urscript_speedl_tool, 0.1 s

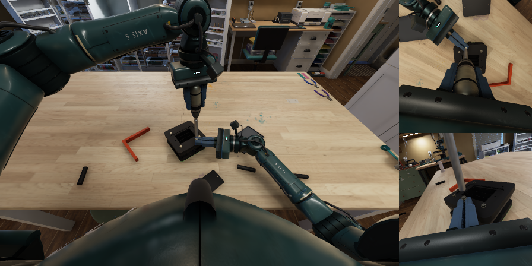R -4 431 345, -98 10 18, 18 0 98, 3. L -13 258 350, 1 100 0, -94 0 -34, 33. Base. Head 0 48. Camera 1271, 0 74 67, 100 0 0

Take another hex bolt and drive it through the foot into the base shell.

speedl(in_tool([0.000, 0.000, 0.000, 0.00, 0.00, 0.00]), a=5) # right
rq_move(242) # right
speedl(in_tool([0.007, 0.007, 0.036, 0.00, 0.00, 0.00]), a=5) # left
rq_move(255) # left
set_base([0.000, 0.000, 0.00])
set_head([0.00, 0.00])
